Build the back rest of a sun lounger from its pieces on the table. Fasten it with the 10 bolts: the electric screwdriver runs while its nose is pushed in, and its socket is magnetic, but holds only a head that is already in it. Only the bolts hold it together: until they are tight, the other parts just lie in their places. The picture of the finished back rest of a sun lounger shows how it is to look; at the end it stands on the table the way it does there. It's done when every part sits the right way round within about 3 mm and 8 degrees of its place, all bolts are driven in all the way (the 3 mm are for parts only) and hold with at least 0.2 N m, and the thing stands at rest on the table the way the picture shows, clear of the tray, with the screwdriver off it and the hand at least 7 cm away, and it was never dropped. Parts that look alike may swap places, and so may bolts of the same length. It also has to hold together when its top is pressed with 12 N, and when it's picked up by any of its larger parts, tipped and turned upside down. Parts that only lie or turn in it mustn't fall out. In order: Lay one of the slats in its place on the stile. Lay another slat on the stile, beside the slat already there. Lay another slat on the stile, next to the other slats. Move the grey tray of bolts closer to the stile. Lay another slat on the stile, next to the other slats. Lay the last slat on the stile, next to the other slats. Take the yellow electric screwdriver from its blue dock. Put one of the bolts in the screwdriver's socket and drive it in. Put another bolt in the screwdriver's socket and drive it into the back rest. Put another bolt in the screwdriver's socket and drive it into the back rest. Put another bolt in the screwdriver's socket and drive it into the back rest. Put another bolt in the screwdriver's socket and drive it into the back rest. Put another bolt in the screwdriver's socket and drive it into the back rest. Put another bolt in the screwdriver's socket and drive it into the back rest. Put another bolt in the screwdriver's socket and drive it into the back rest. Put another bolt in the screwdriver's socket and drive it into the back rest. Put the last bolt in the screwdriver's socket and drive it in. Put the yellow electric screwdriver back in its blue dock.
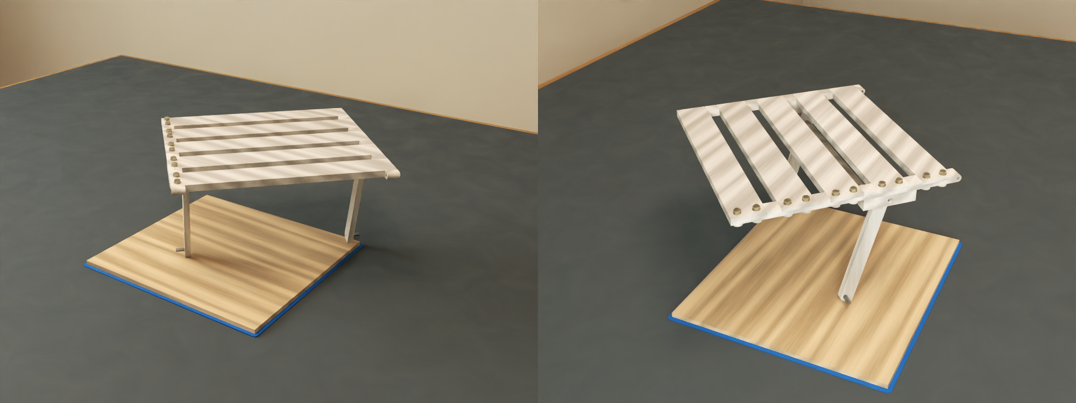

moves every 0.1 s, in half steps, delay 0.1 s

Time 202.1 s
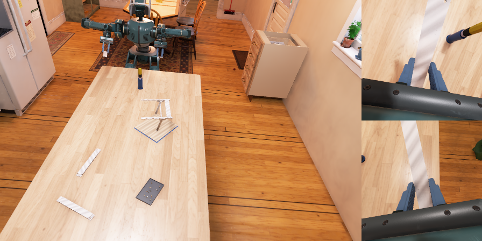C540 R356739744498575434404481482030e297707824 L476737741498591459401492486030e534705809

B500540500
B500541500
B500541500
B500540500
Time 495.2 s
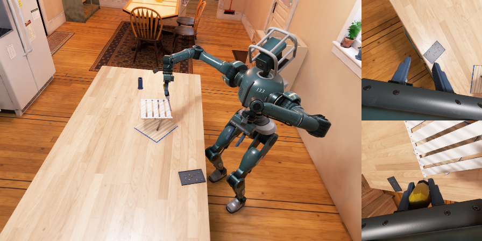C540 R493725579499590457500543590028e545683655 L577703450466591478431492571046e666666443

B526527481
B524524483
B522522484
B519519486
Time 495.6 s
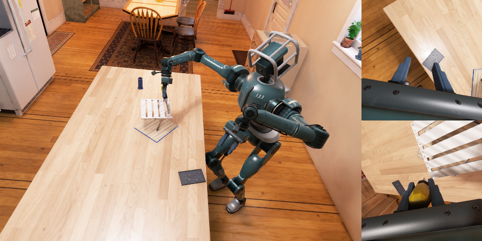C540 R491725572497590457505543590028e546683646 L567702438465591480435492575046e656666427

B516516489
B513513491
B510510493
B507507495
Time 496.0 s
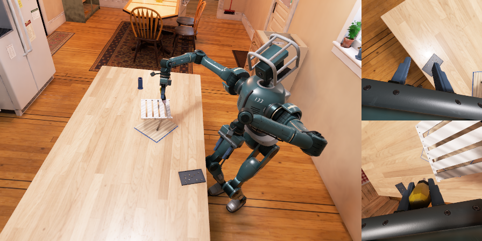C540 R489725568495590457508543590028e547683641 L561703432464591481437492577046e651666420

B504504497
hold
hold
hold
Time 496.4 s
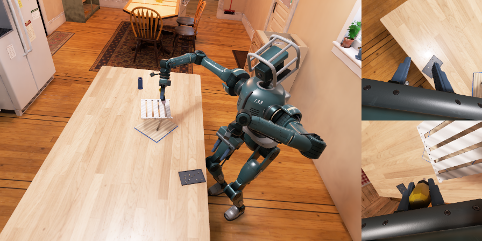C540 R488725567495590457509543590028e547683640 L559703430464591481438492578046e649666417

hold
hold
hold
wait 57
L499502502502496501500
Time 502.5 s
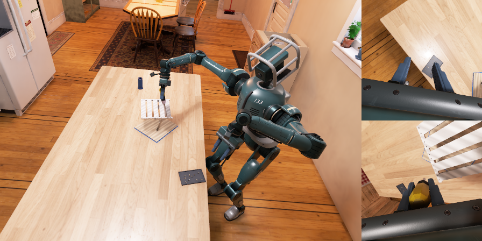C540 R488725567495590457509543590028e547683640 L559702430464591481438492578046e649666417

L499508504506484500500
L495518509513470498466
L489532517522452499500
L484548528528438499500
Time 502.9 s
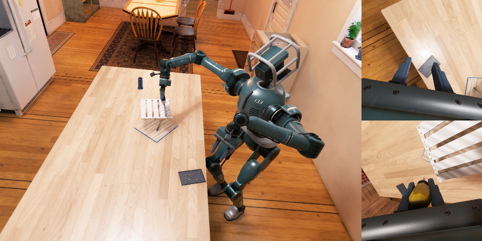C540 R488725567495590457509543590028e547683640 L558705432467593482426486565040e647666417

L481560536529430498500
L478568539527426497500e450502514
L474576542525426496500
L472580543525424496500
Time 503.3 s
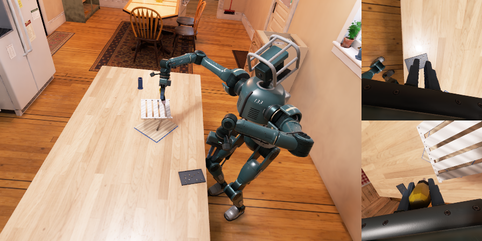C540 R488725567495590457509543590028e547683640 L553719440477596487403479515012e637667419

L471582545523424495500
L471584545519424494500
L471586545518424492500e434524529
L471588545516422491500
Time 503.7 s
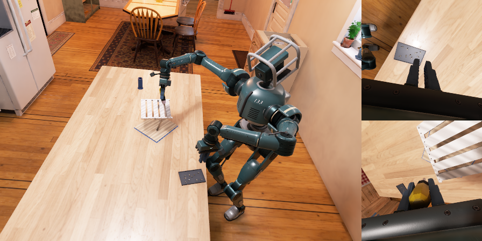C540 R488725567495590457509543590028e547683640 L547737450488599492411486457012e623671424

L472586543513422492500
L474586542510422491500
L474584542509422488500
L475584540507424488500
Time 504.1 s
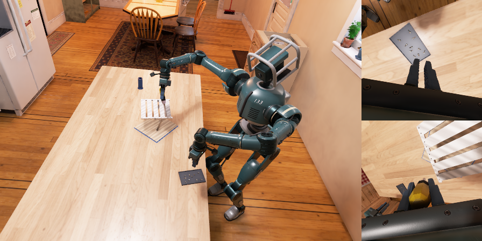C540 R488725567495590457509543590028e547683640 L540757459499600498450498413012e609679431

L478588537505422487500
L480584531503424486500
L484580528501424485500
L490572522498432487500
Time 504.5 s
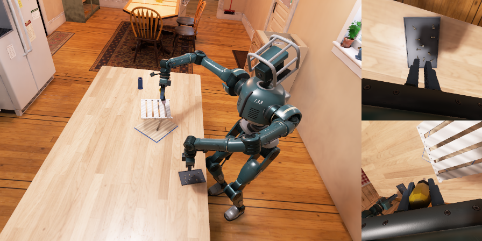C540 R488725567495590457509543590028e547683640 L535777467511599505513503401012e595695444

L495562513498446489500
L498546506498466493500
L499530504499484497500
L499516502
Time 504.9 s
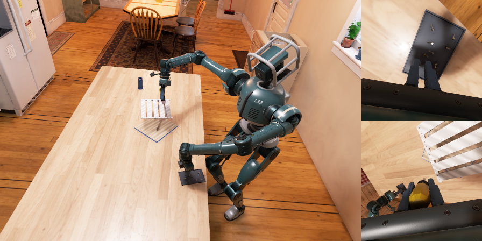C540 R488725567495590457509543590028e547683640 L534788469516598507541500409012e592702449

hold
L500502500500500500500
hold
L500500500
hold
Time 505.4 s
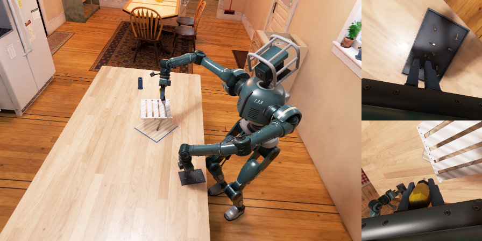C540 R488725567495590457509543590028e547683640 L534789469516599507541500409012e592704450

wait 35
L500502500
L500508500500498500500
L502514501
L502514501500498500500
L500512500
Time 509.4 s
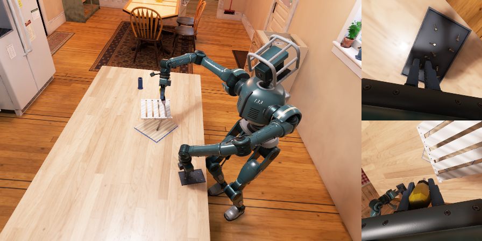C540 R488725567495590457509543590028e547683640 L534791469516598508542500409012e592706450

L500510500
L500508500
hold
hold
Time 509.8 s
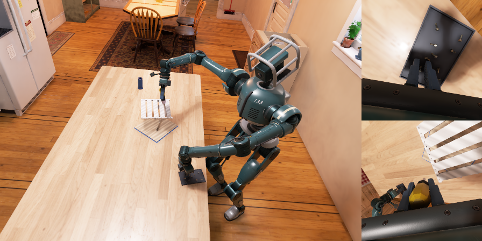C540 R488725567495590457509543590028e547683640 L534793469516598508543500410012e592707451

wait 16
L500502500500500500488
hold
hold
hold
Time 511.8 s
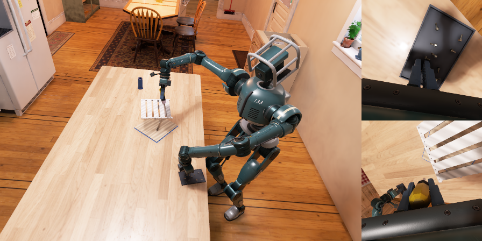C540 R488725567495590457509543590028e547683640 L534793469516599508543500410002e592707451

hold
hold
hold
hold
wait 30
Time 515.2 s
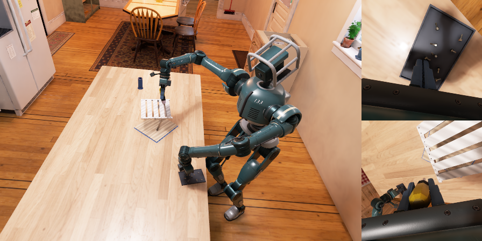C540 R488725567495590457509543590028e547683640 L534793469515599507543500410002e592707451

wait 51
R501498498 L500498500
R504496489 L500492500
R506494477499498502500 L499480502502502501500
R512492462 L498464506506512506500
R516488449499498502500 L493454512513526511500e511464476
